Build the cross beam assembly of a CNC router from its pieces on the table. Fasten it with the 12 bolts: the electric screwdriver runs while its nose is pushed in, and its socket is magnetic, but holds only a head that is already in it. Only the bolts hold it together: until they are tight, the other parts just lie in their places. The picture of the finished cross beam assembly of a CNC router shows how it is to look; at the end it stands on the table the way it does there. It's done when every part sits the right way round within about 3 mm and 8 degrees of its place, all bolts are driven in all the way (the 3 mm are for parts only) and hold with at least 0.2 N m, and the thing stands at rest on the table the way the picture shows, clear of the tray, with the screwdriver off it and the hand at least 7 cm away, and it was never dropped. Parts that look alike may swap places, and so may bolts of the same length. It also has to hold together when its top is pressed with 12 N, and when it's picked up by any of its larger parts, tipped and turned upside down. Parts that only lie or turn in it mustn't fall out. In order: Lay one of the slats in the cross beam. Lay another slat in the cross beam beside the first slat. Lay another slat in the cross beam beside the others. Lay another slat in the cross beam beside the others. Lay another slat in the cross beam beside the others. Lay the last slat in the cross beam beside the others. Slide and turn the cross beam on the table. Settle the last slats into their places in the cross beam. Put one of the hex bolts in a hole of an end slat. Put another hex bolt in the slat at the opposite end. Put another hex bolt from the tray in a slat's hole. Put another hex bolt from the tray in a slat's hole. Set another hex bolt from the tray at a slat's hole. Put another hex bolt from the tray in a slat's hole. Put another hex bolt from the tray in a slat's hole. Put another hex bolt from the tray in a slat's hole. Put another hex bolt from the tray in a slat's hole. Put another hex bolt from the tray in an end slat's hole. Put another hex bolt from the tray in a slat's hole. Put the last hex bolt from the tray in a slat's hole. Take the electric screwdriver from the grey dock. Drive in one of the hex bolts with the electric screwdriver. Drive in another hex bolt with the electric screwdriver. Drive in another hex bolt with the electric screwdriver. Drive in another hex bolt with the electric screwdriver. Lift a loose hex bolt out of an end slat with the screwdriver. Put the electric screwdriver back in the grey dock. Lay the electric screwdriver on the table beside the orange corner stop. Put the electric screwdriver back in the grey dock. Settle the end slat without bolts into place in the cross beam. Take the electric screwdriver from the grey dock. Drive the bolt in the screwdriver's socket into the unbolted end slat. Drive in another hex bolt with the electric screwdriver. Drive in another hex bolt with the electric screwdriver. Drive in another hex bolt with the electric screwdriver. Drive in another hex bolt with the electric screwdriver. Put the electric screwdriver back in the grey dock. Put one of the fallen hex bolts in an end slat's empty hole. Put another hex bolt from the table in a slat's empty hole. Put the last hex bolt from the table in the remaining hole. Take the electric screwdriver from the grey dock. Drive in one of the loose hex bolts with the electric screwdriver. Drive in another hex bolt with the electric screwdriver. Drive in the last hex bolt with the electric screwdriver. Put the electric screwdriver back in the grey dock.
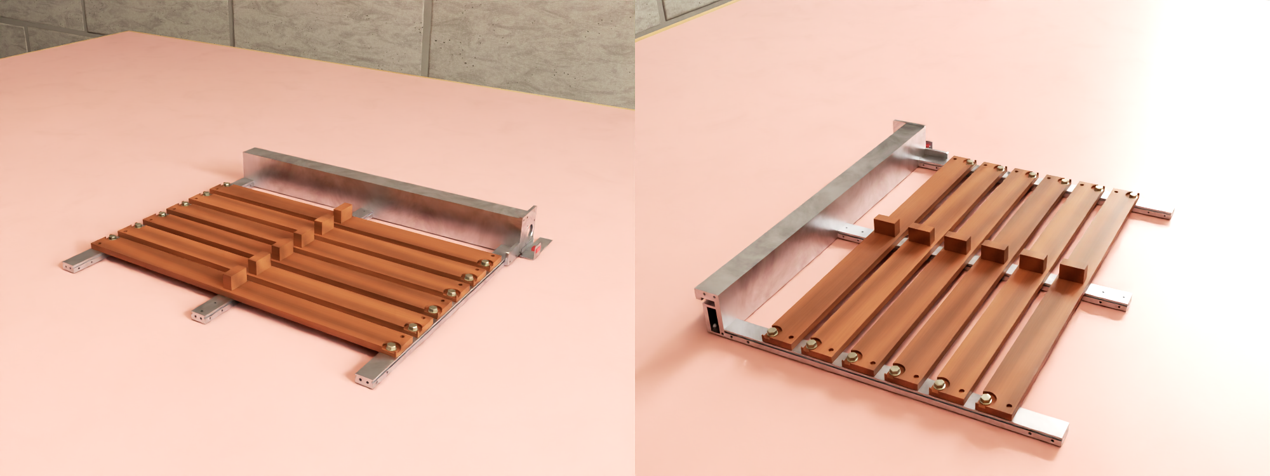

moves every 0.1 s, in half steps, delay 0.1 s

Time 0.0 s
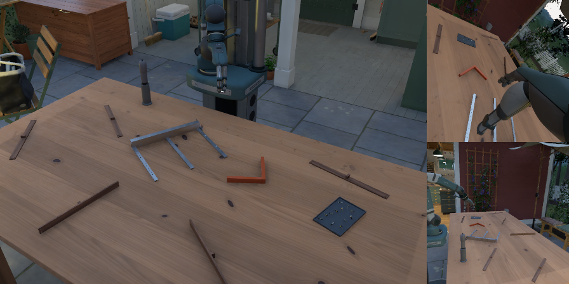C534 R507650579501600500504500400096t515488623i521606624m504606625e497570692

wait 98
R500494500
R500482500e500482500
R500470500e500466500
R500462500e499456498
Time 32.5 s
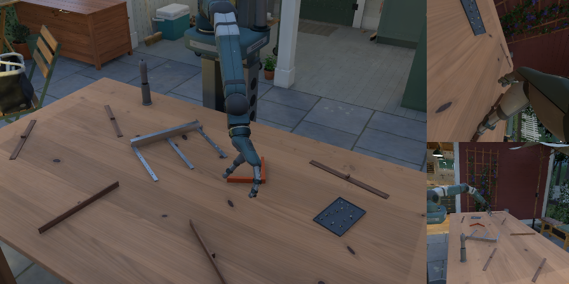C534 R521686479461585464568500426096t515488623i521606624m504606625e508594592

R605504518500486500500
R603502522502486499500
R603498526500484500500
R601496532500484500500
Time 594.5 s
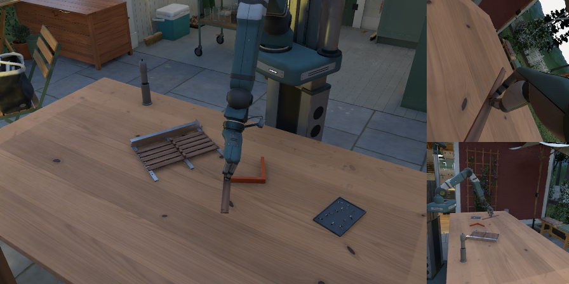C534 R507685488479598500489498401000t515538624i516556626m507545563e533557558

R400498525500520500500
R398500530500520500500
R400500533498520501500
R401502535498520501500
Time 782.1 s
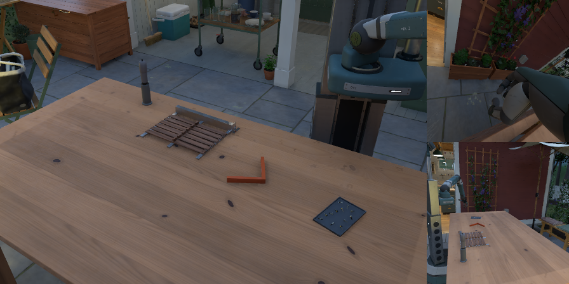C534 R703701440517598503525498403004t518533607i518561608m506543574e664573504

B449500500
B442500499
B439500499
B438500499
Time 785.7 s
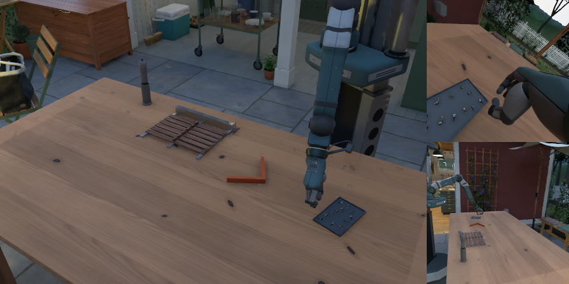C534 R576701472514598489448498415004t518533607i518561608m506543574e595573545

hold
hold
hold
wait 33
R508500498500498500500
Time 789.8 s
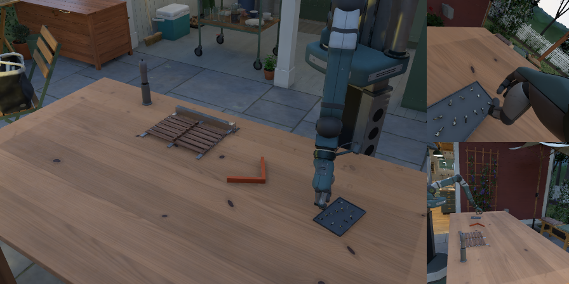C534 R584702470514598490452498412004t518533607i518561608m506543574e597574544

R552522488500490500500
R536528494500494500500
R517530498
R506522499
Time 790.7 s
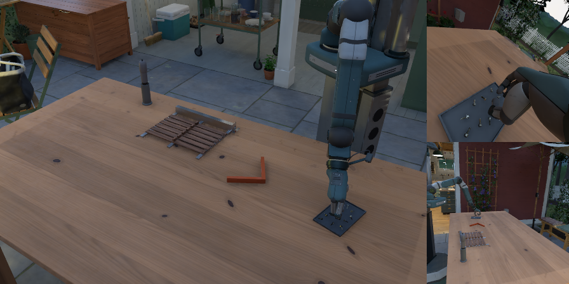C534 R593709468515598491458498409004t518533607i518561608m506543574e603580540

hold
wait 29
R504502498i500499500
R513510495498496501500
R520520491496494502500
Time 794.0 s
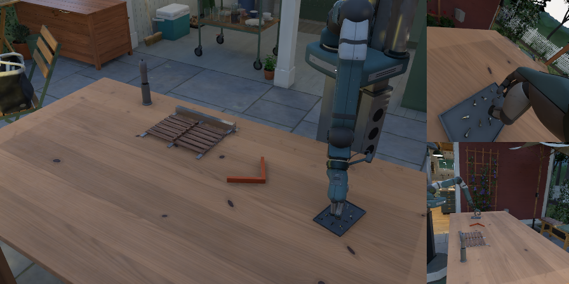C534 R594709468515598491458498409004t518533607i518561608m506543574e603580540

R520526491
R517528493498496501500
R510524497
R504518498
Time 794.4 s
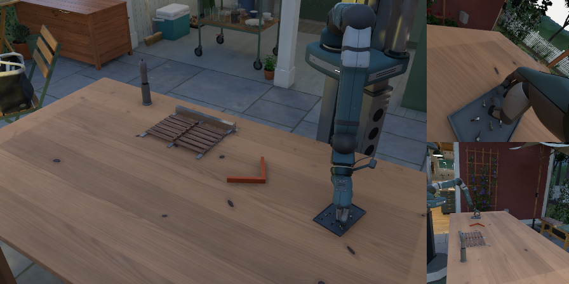C534 R598714466515598490461496408004t518533607i518561608m506543574e605585538

hold
R501504502
Rt500504500i501495500
hold
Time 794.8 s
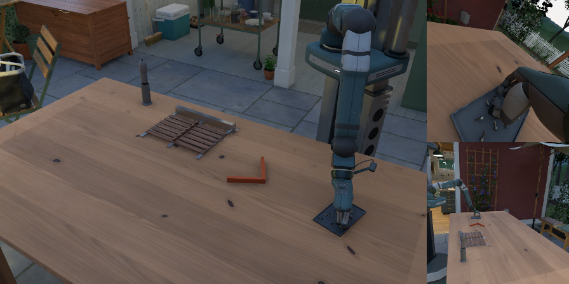C534 R598716466514598490462496408002t518534606i518560608m506543574e605587538

Ri501495500
Ri500495500
Rt500501501i500495500
Rt500502501
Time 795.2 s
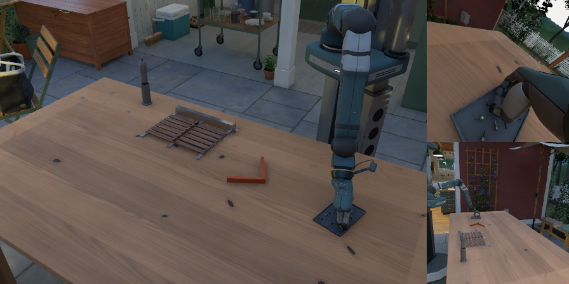C534 R598716466514598490462496408000t518537606i519554608m506543574e605587538

hold
Rt499504500
Rt500500499i501498498
Rt500502498i501496497m500500498
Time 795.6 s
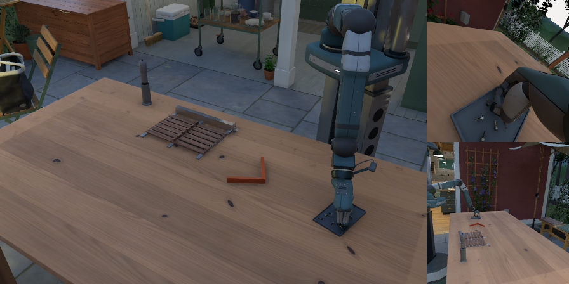C534 R598716466514598490462496408000t518539606i519552608m506543574e605587538

Rm500500497
Rt500503499i500495498m500500497
Ri501495498m500500497
Rt500504498i501495497m500500497
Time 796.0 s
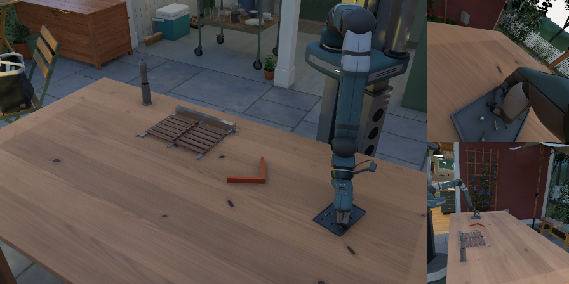C534 R598716466514598490462496408000t518538606i519551608m506543571e605587537

Rt501505498i501495497m500500497
Rm500500497
Rm500500497
Rm500500497
Rm500500497
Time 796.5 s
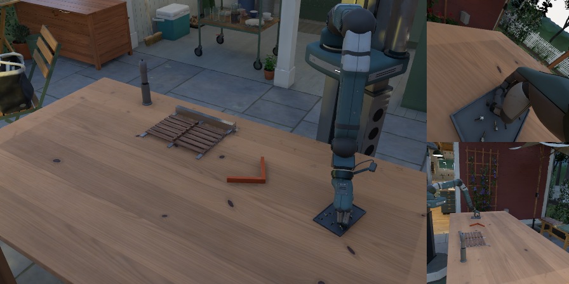C534 R598716466514598490462496408000t518538606i519551608m506543567e605587537

R501500502
R501496502m500501498
R500490500
R500486500m500501499
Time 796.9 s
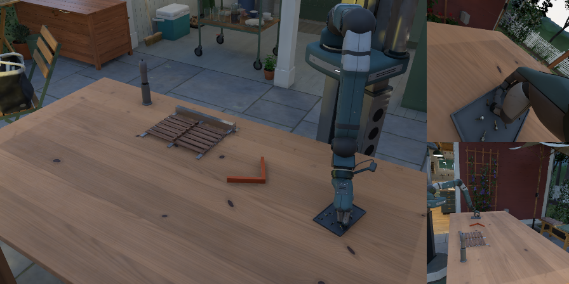C534 R598715466514598490462496408000t518538606i519551608m507544563e605586538

R500486500
R500488500
R500492500
hold
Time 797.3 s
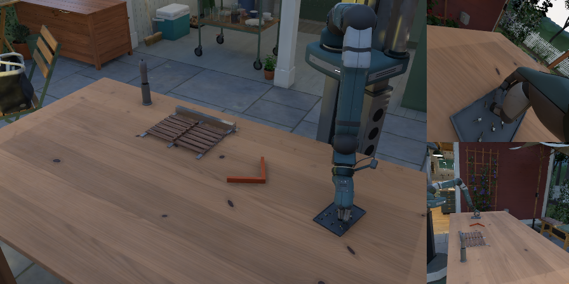C534 R598713466514598490462496408000t518539606i519551608m507545563e605584538

hold
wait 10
R500496500
R498478501
R493460504500502500500
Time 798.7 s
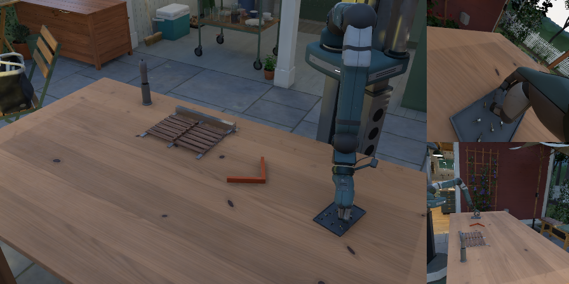C534 R598712466514598490462496408000t518539606i519551608m507545563e605584538

R471450509500506500500
R446452513501512497500
R422468519501516497500
R408488527500518500500
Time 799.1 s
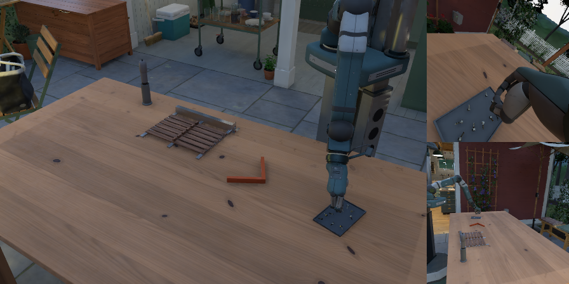C534 R590702468515598489456496410000t518539606i519551608m507545563e603575542

R403496532500520500500
R404498536499522498500
R404498541499522498500
R403500543500520500500
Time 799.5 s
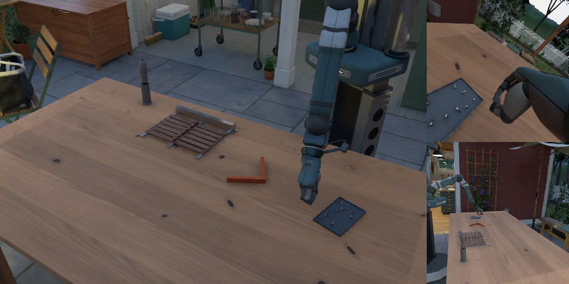C534 R567701476514598486441496420000t518539606i519551608m507545563e590573547

R404500545500520500500t501505497
R406502549499522498500
R409502554499522498500
R409500558500522500500
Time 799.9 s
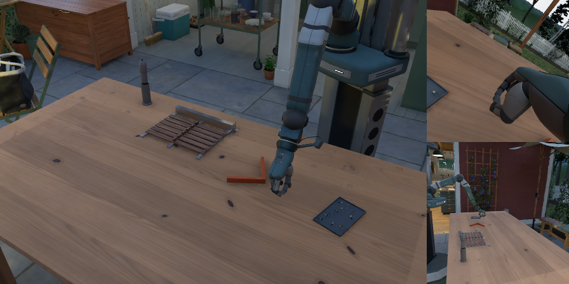C534 R550701484512598483430497429000t518538606i519551608m507545563e582573551

R411500562500522500500
R416500563499522498500
R420500566499522498500
R422502569500522500500
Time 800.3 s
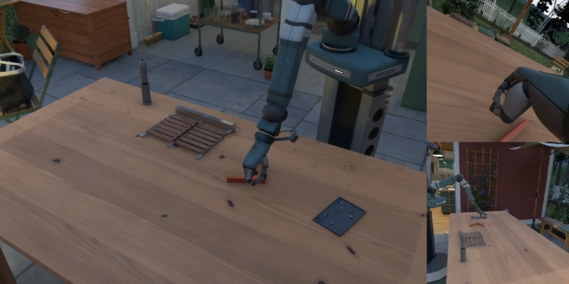C534 R531701497511598481419497441000t518539606i519551608m507545563e572573557

R424502575500522500500
R428500577500522500500
R429500579500522500500
R432500584500522500500
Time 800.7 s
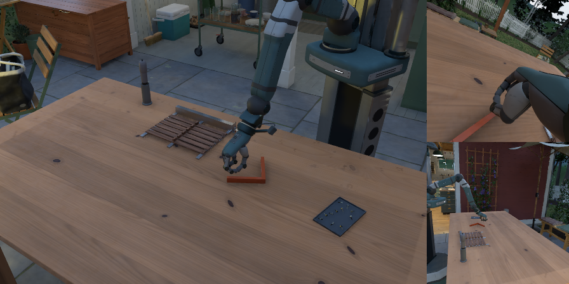C534 R515701513508597478411498455000t518539606i519551608m507545563e564572565

R436500584500522500500
R439498585500522500500
R443500588500522500500
R447502592500522500500
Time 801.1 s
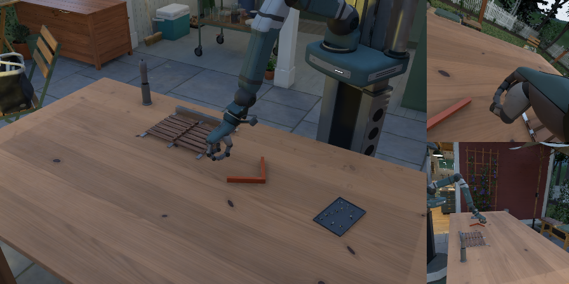C534 R502701530505597477404498470000t518539606i519551608m507545563e557571574

R453502594500520500500
R455500594500520500500
R460500590500518500500
R466504580500516500500
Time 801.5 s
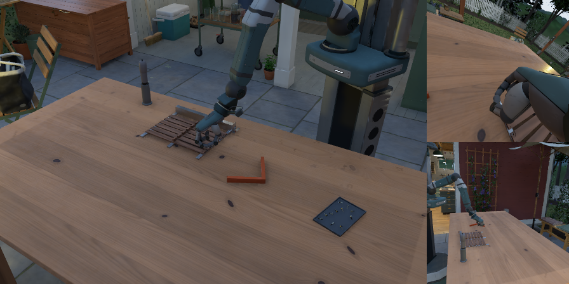C534 R492701550502597476401498486000t518539606i519551608m507545563e551571584

R474516562500512500500
R483528545500508500500
R489534526500504500500
R495532512500502500500
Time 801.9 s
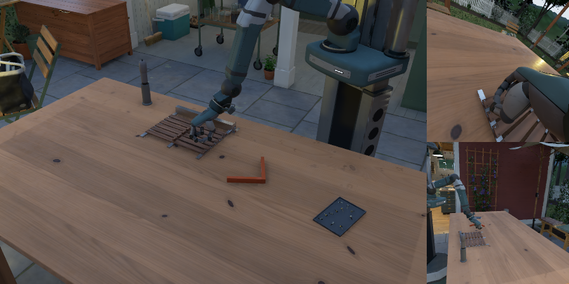C534 R487706562500597476400498494000t518539606i519551608m507545563e547573591

R497518504
hold
hold
hold
R500500500
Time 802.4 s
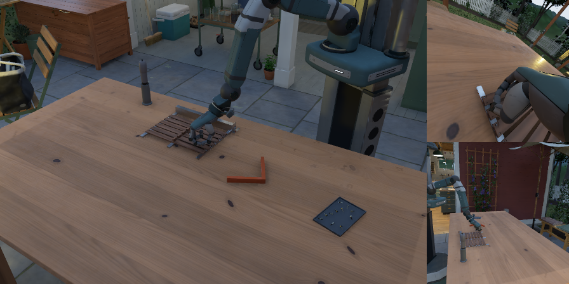C534 R487709562500597476400498495000t518539606i519551608m507545563e545577591

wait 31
R501502490500498500500
R504508478500496500500
R502512478500496500500
R501516486
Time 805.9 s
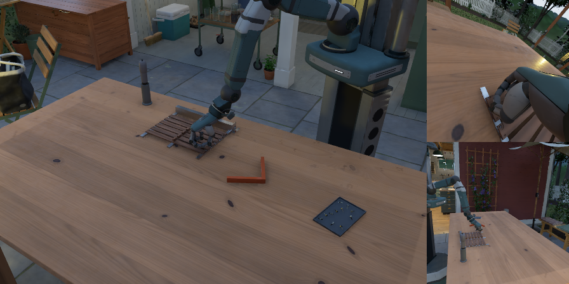C534 R487710559500597476400498493000t518539606i519551608m507545563e545578590

R502514495500498500500
R499508498
R499504498
hold
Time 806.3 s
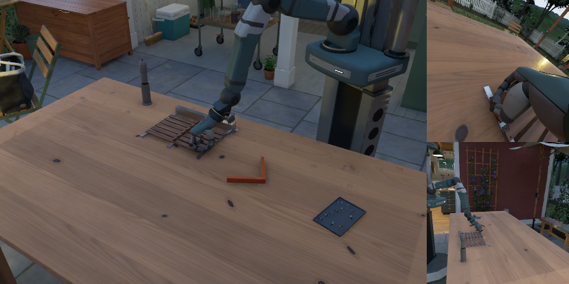C534 R487713558500597476400498492000t518539606i519551608m507545563e545581589

R502502499
hold
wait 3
Ri501496498
Rt500502499i500499499
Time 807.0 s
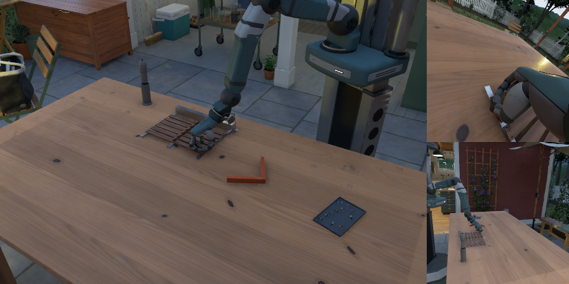C534 R487713558500597476400498492000t518539606i519551608m507545563e545581588

Rt500499500i500501500
Rt500497500i499503500
Rt500494501i499505500
Rt500497500i499507500m500499503
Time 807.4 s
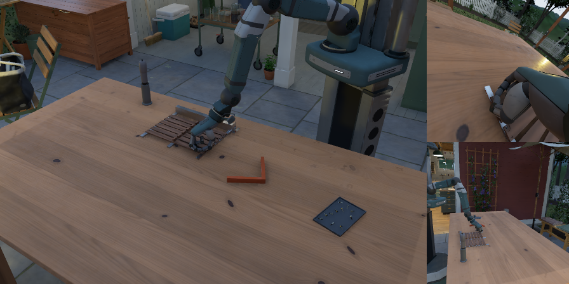C534 R487713558500597476400498492000t518537606i519553608m507545563e545581588

Rt499500500m500499507
Rt500501500m500498507
Rm500500506
Rm500500505
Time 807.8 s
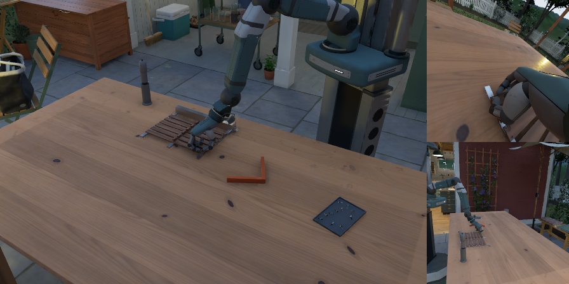C534 R487713558500597476400498492001t518535606i518559608m507543570e545581588

Rm500500502
Rm500500502
hold
R498502501
R498504501
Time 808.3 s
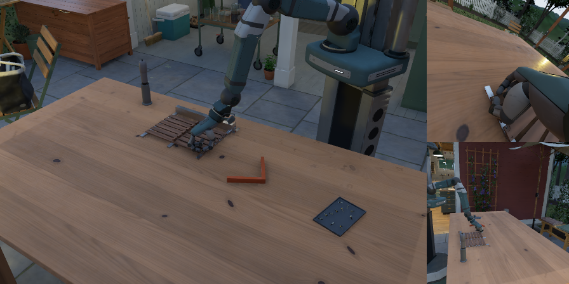C534 R487713558500597476400498492001t518535606i518559608m507543574e545581588

R500506500
hold
R500502500
hold
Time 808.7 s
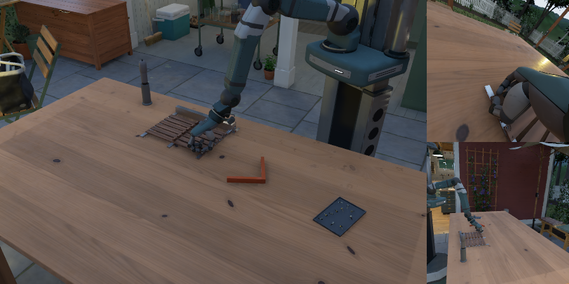C534 R487714558500597476400498492001t518535606i518559608m507543574e544582588

Rt499500501
hold
hold
hold
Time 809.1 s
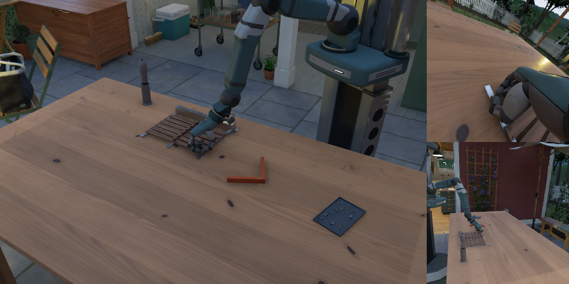C534 R487714558500597476400498492000t518536606i518559608m507543574e544582588

Rt499499501
hold
R500494500
R500488500
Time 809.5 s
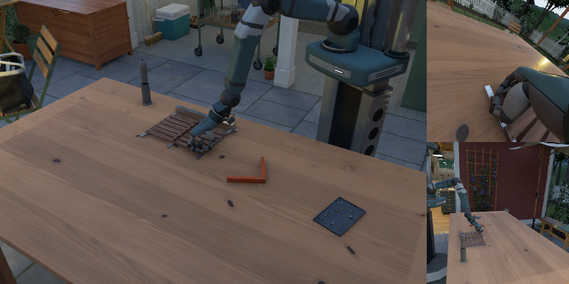C534 R487713558500597476400498492001t517535607i518559608m507543574e545581588

R501486502
R501490506t501504499i501495500
R499494514498502501500
R498498522498504501500i500495500
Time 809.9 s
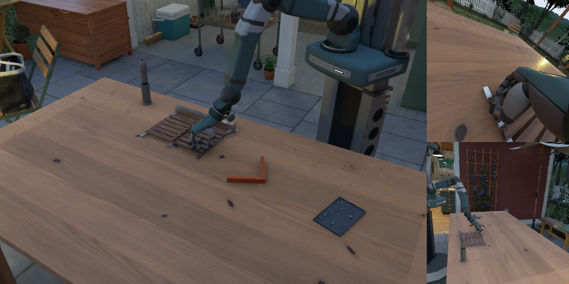C534 R487711559500597476400498492000t517537607i519557608m507543574e545579589

R498504522500504500500t500502500i500495500
R500508516
R500508509500502500500t500503500
R499508503t500504500
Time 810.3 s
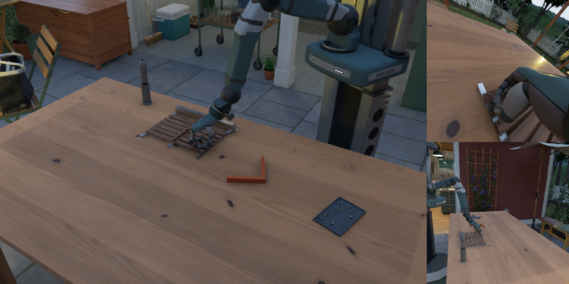C534 R487712563499597476400498495000t518539607i519552608m507543574e544579591

R501506497500500500500t500500499i500498499
R501504493500498500500t500501498i501497498m500500498
R501502493
R499502494t500502499m500500497
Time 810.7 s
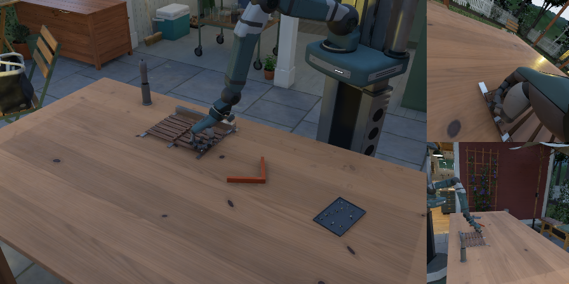C534 R487713562499597476400498494000t518539606i519551608m507543573e544581591

R499500494500498500500i500498499
R501498493m500501498
R501496493
R501496493
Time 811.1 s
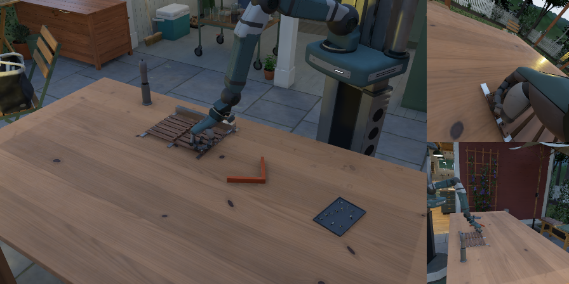C534 R487713560499597476400498493000t517540606i519551608m507544570e544581590

R500496491500498500500
R501496493
R501492497
R499486503
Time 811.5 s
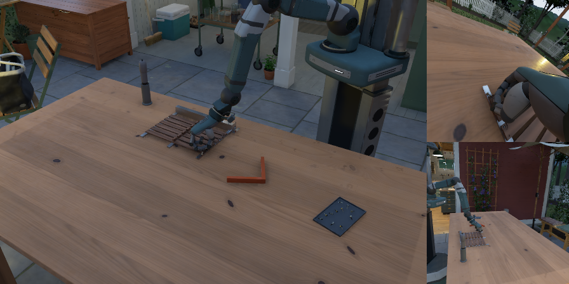C534 R487712559500597476400498492000t517540606i519550607m507544570e545580589

R498482513500502500500
R497484520500504500500
R497492515
hold
